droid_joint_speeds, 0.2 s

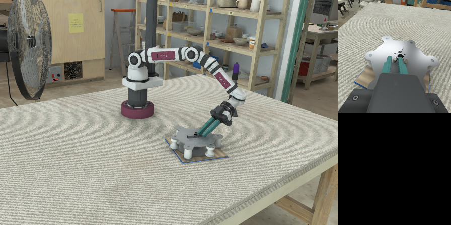R joints -24 71 60 -86 104 104, 479 2 834, 1 -87 -50, -100 -1 0, 16. Camera 1332 -920 1419, -70 60 -37, 63 77 6

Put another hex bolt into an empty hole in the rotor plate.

[-0.01, -0.08, 0.01, -0.02, 0.08, -0.09, 0.80]
